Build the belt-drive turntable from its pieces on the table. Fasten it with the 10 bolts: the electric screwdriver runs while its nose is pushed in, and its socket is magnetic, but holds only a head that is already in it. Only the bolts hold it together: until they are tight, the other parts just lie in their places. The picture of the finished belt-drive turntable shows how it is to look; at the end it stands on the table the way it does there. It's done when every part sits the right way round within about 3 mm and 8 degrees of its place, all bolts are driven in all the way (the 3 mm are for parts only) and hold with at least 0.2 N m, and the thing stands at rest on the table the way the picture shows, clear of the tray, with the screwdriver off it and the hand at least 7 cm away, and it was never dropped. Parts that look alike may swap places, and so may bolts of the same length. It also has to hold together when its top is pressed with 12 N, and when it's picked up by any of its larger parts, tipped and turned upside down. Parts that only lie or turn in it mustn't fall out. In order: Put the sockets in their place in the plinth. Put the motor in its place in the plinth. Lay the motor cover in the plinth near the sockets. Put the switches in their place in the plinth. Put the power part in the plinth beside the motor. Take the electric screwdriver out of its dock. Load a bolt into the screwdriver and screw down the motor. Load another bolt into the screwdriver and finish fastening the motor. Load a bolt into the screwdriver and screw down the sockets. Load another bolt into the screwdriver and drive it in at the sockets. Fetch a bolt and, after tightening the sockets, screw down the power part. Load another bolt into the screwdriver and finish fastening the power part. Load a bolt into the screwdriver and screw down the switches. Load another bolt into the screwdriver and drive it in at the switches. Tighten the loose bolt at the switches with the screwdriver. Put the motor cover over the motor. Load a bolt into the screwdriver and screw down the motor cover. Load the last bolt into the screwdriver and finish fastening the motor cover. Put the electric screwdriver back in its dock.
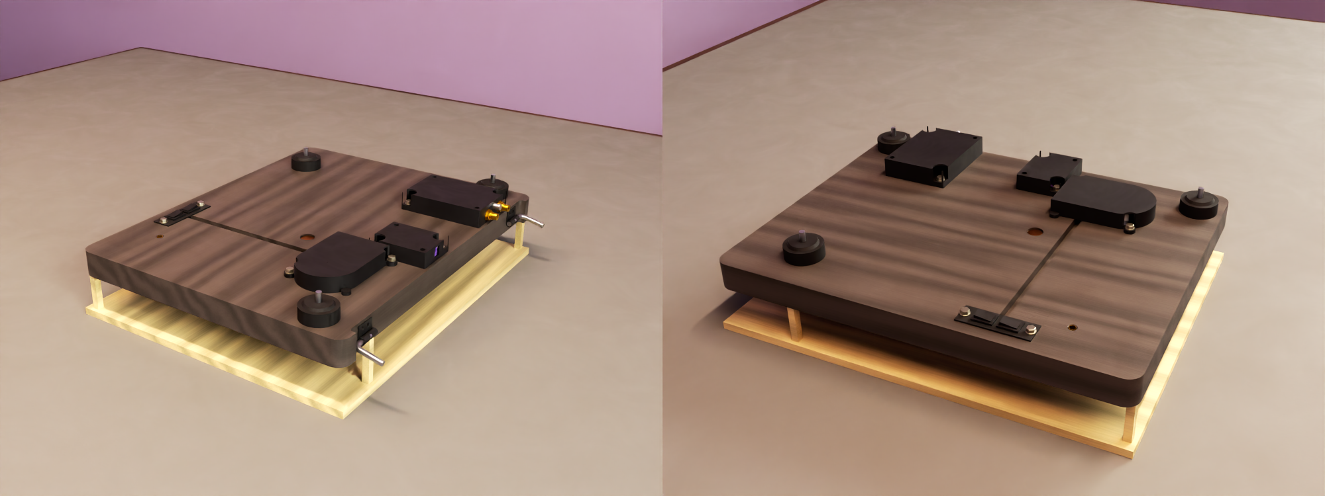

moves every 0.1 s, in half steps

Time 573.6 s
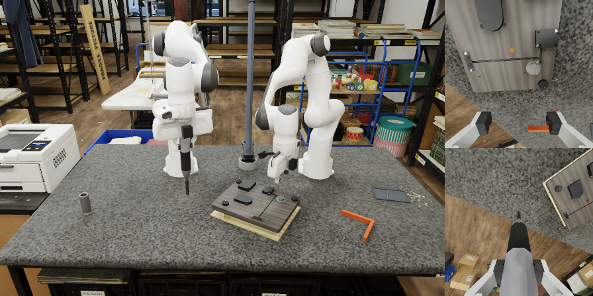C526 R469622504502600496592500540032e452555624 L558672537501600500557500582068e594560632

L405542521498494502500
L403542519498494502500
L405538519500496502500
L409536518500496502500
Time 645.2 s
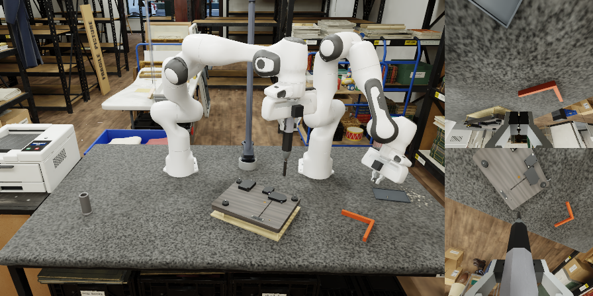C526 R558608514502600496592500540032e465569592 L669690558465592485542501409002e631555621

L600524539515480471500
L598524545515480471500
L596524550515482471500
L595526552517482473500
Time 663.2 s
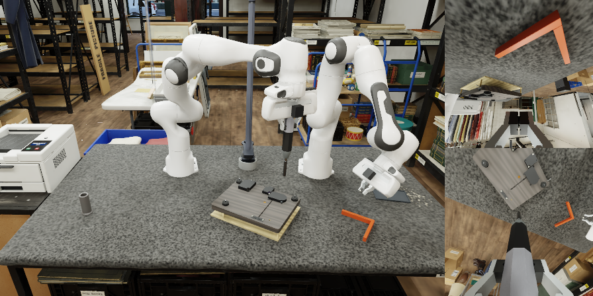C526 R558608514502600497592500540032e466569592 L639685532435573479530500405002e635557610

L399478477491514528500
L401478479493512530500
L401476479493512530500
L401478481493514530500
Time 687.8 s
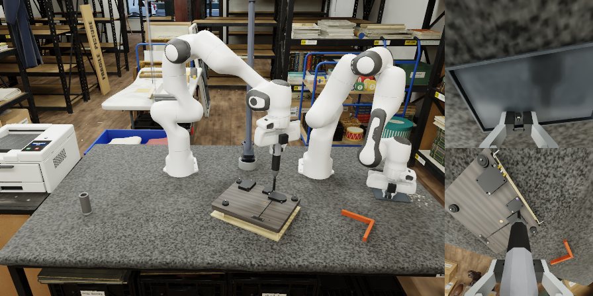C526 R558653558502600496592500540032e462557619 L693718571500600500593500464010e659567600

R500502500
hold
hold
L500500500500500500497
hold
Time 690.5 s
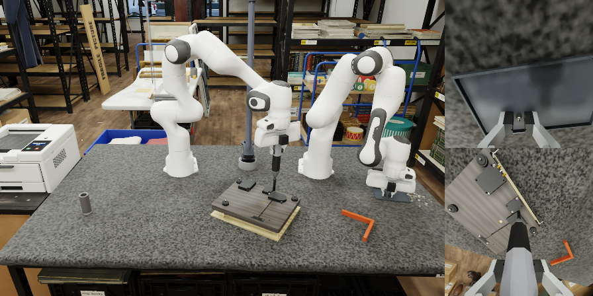C526 R558654558501600496592500540032e462558618 L693718573500600500594500465013e659567601

L500496498
L498496492
L495498488
L493500486
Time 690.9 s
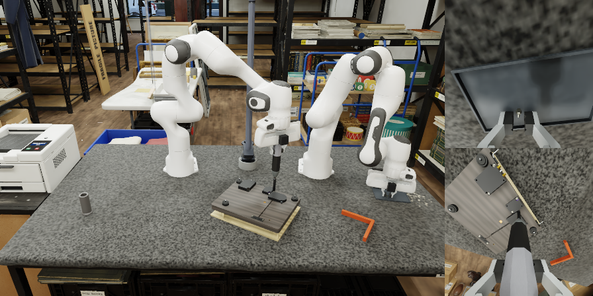C526 R558654558501600497592500540032e462558618 L693717572500600500594500465013e658567601

L496502490
L498504494
L500504496
hold
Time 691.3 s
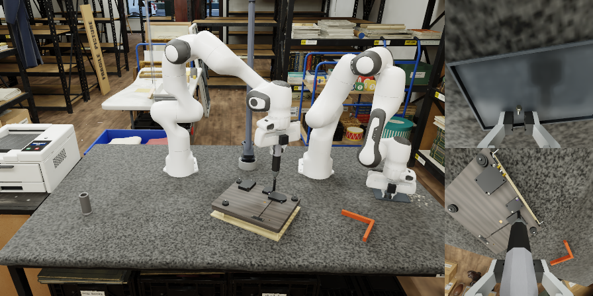C526 R558654558501600496592500540032e462558618 L692718570500600500594500465013e658567600

hold
L500502500
L500502500500500500496
hold
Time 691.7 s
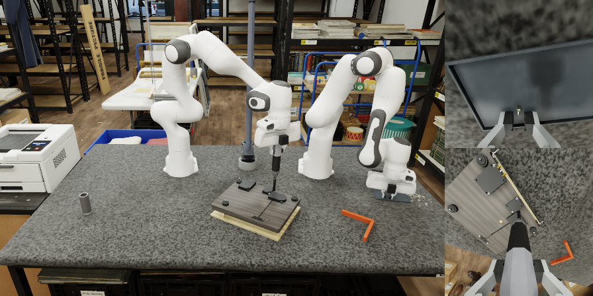C526 R558654558501600496592500540032e462558618 L692718570500600500594500465013e659568600

hold
L500500500500500500497
hold
L500502500500500500497
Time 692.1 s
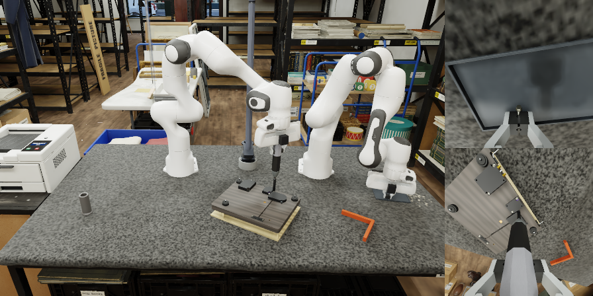C526 R558654558501600496592500540032e462558618 L692718570500600500594500465002e659568600

hold
hold
L500500500500500500504
hold
hold
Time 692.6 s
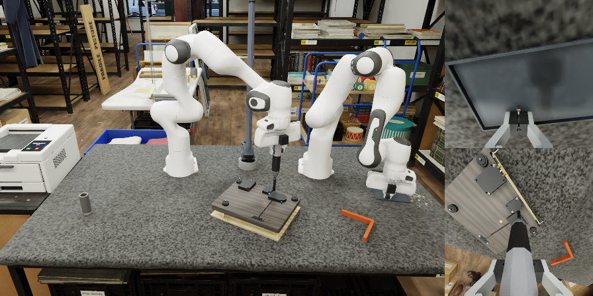C526 R558654558501600496592500540032e462558618 L692718570500600500594500465002e659568600

hold
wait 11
R498500500
R498496500
R500494500
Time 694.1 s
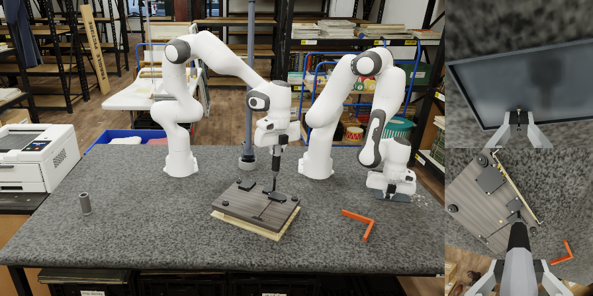C526 R558654558502600497592500540032e462557618 L692718570500600500594500465002e659568600

R500494500
hold
R500498500
hold
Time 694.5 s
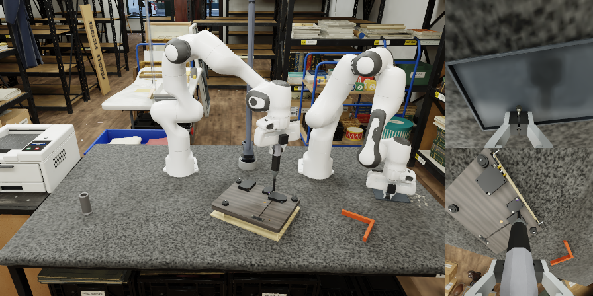C526 R558654558502600497592500540032e462557618 L692718570500600500594500465002e659568600

R502500500
R500500500
R500500500
R500500500
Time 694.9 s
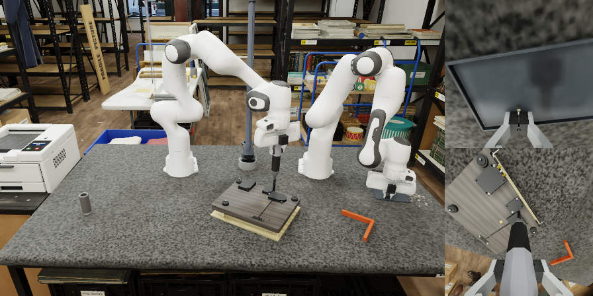C526 R558654558502600496592500540032e462558618 L692718570500600500594500465002e659568600

R500502500
hold
hold
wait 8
R502498500
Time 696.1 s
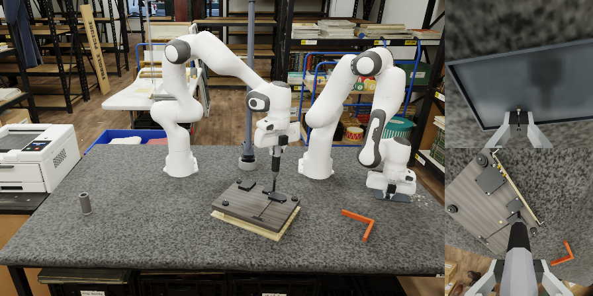C526 R558654558502600496592500540032e462558618 L692718570500600500594500465002e659568600

R502500502
hold
hold
R500500500
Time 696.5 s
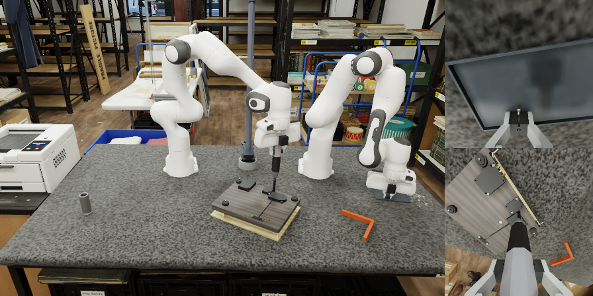C526 R558655559502600496592500540032e462558617 L692718570500600500594500465002e659568600

hold
hold
R500500500
hold
hold
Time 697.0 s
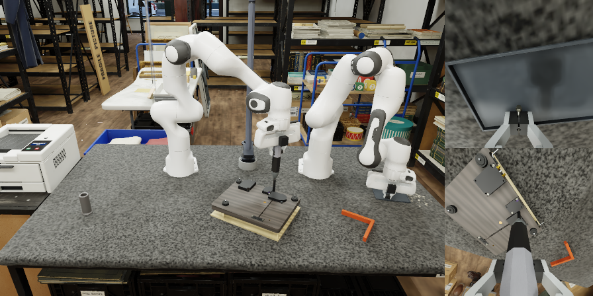C526 R558655559501600497592500540032e463558617 L692718570500600500594500465002e659568600

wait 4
R500498502
hold
R502498502
R502498502
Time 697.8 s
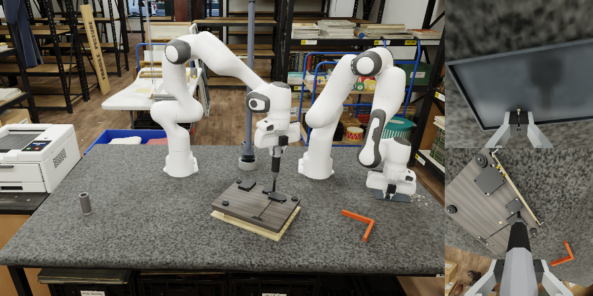C526 R558655559501600496592500540032e463558617 L692718570500600500594500465002e659568600

hold
hold
R500498500
hold
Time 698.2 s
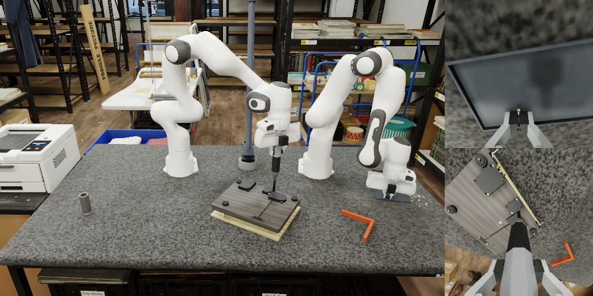C526 R558655559501600496592500540032e463558617 L692718570500600500594500465002e659568600

hold
R500500500
R500502498
R500506498
R500510500e495502486
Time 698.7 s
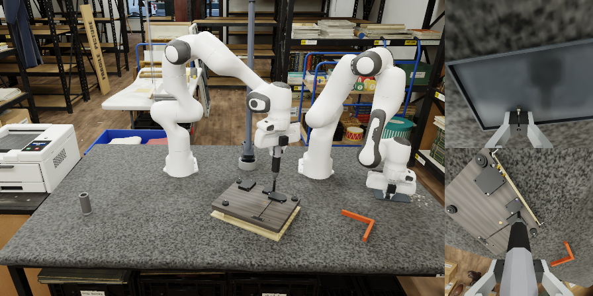C526 R558655559501600496592500540032e463558617 L692718570500600500594500465002e659568600

hold
R500508500
hold
hold
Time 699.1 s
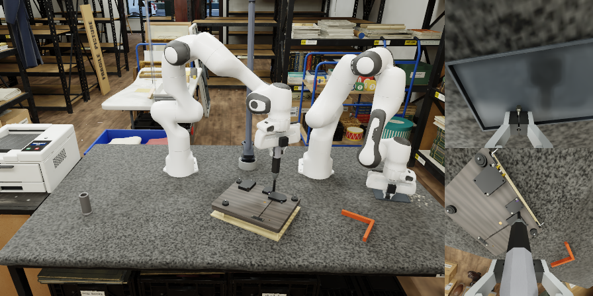C526 R558656559501600496592501540032e462558615 L692718570500600500594500465002e659568600

R500508502
hold
hold
hold
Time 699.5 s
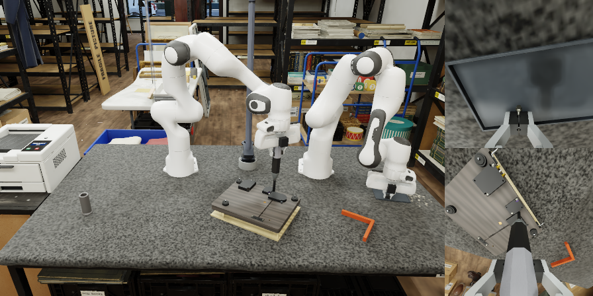C526 R558656559501600496592501540032e462558615 L692718570500600500594500465002e659568600

R500502500
R500496500
hold
hold
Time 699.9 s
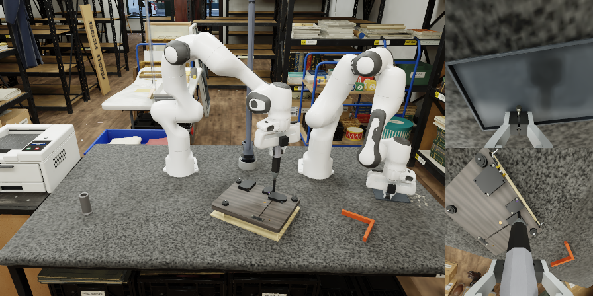C526 R558656559501600496592500540032e462558616 L692718570500600500594500465002e659568600

hold
hold
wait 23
R500504500 L500490500
R500508500 L500474498
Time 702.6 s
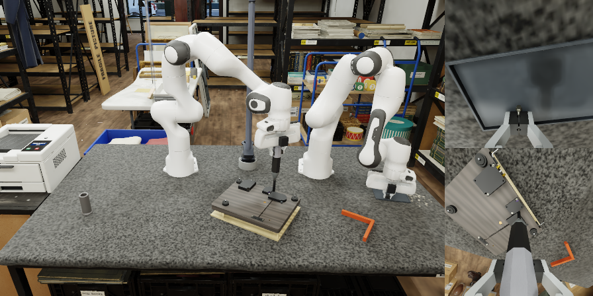C526 R558656559501600496592500540032e462558616 L692718570500600500594500465002e658567600

R500508500 L491452484502498500500
R500508500 L477436471506496500500
R498508500 L464436454512490495500
L455448440520482495500
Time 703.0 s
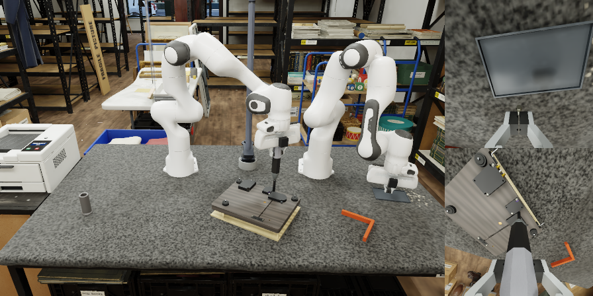C526 R558657559501600496592500540032e462558615 L688706564501600503595500469002e646560606

L451462432526478495500
R500506500 L451470430526478495500
R500508500 L447474434528476495500
L443474439528476497500
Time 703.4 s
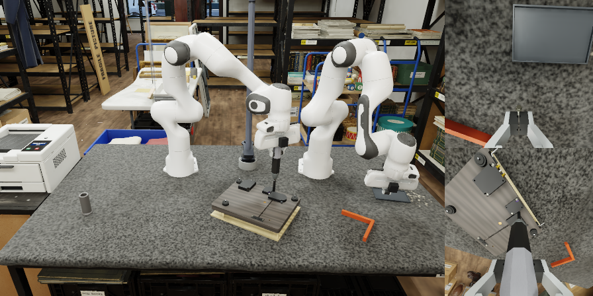C526 R558657559501600496592500540032e462558615 L677699551503597522599500486002e639559604

L433472443528476499500
L425470447528476499500
L420472454528476501500
L416478462528474503500
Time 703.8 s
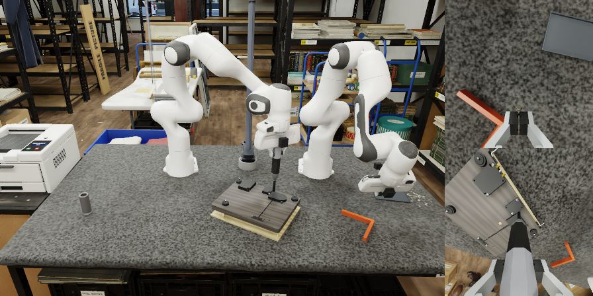C526 R558657559501600496592500540032e462558615 L663693540499591541600500504002e636561598

L414478470528474505500
R500506500 L413476476528474507500
L413476482528476507500
R500508500 L411478486528476509500
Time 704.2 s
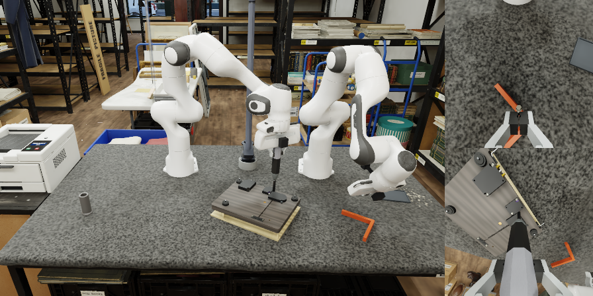C526 R558657559501600497592500540032e462558615 L647689535488583555598500521002e634564591

L411478486527474511500
L409476484527474511500
L411476484527474513500
L411478482527474513500
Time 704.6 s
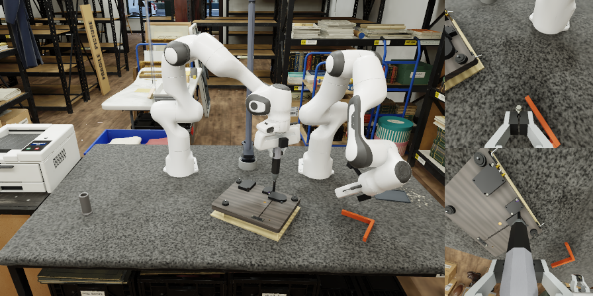C526 R558657559501600497592500540032e462558614 L626683531471568567591500540002e632568585

R498506500 L411480480525474515500
L407482482525474517500
L409484482525472517500
L407482480523472519500e507522474
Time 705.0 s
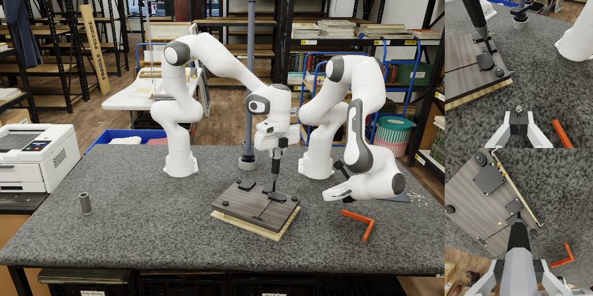C526 R558657559501600497591500541032e462558615 L607679528452552571582499557002e631572579

L409482478521472519500
R500506502 L413482476521472521500
L413480476521472521500
L411480476519472521500
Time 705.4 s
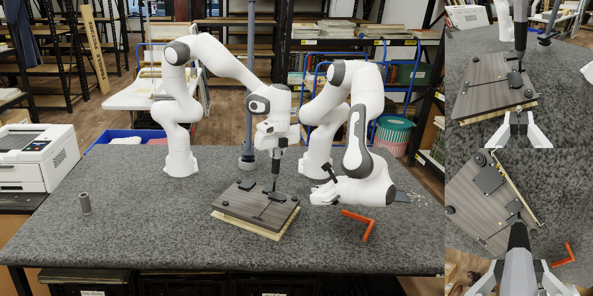C526 R558657559501600496592500540032e462558615 L588675523433534566570499571002e632576574

L409482474517472523500
L413484472517472523500
L415486474515476519500
L417486478509482516500
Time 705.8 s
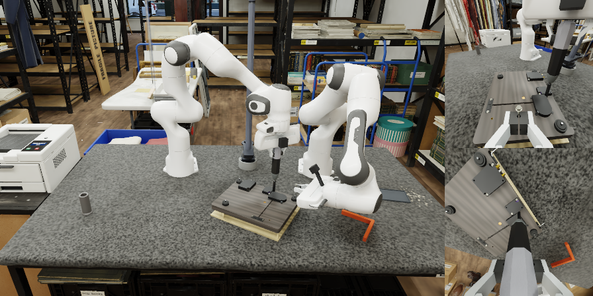C526 R558657559501600496592500540032e462558615 L569671518419515557557499582002e630579571

L431488483504488510500
L451492484502492506500
L473498489
R500506500
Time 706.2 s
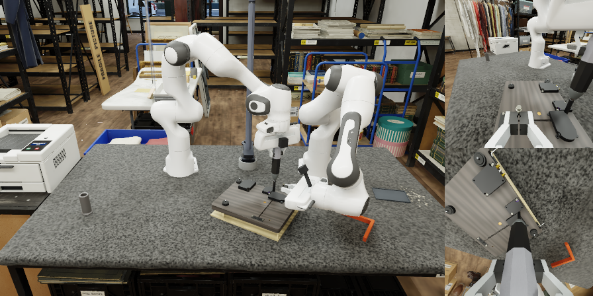C526 R558657559501600496592500540032e462558615 L558669515416509553553500585002e628581569

hold
hold
hold
L500500500
hold
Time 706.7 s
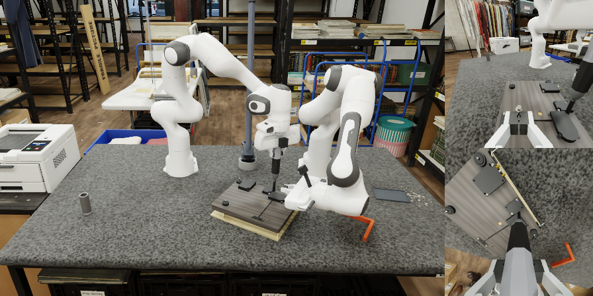C526 R558657559501600496592500540032e462558615 L558669515415509552552500585002e628581569

hold
hold
hold
hold
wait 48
